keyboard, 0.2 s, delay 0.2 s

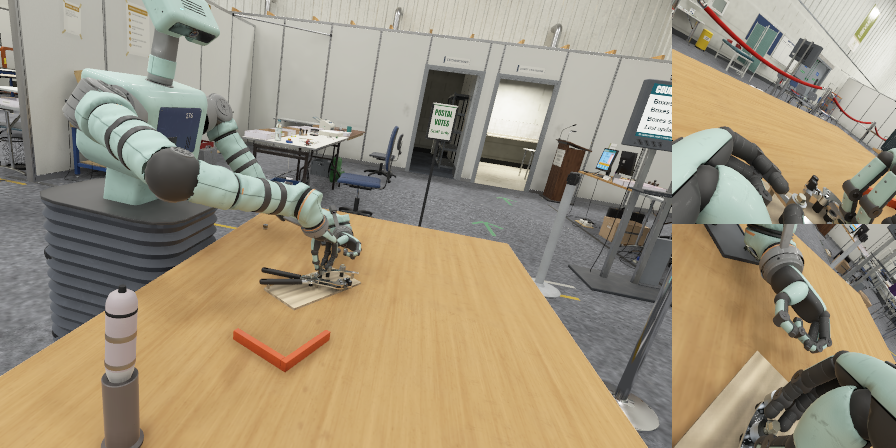R 18 400 900, -1 100 -1, 71 1 70, 13, tips 12 27 105, 20 52 105, 5 52 106. L 69 396 982, -45 18 -88, -89 0 45, 5, tips 15 -27 91, 15 -52 92, 6 -36 62. Base. Camera 449, 4 30 95, 99 -14 0

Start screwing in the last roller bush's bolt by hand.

R> q15 x1
